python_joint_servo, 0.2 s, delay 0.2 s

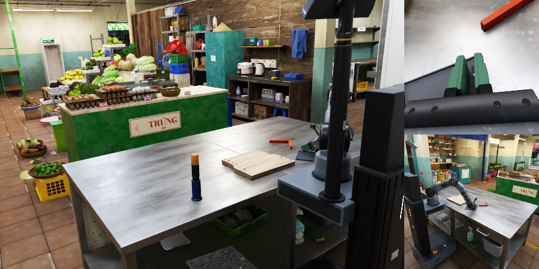R joints 56 57 93 87 59 34, 485 -337 794, 83 31 -47, 35 -94 0, 12. Torso joints 455. Base. Camera -700 1111 1415, 81 -51 -28, -54 -84 -4
arm.servo_j([0.975, 1.001, 1.627, 1.516, 1.029, 0.594])
arm.gripper.move(0.012)
torso.move(0.455)
base.move(0.000, 0.000, 0.000)

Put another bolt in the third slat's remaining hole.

arm.servo_j([0.974, 1.012, 1.620, 1.521, 1.028, 0.587])
arm.gripper.move(0.018)
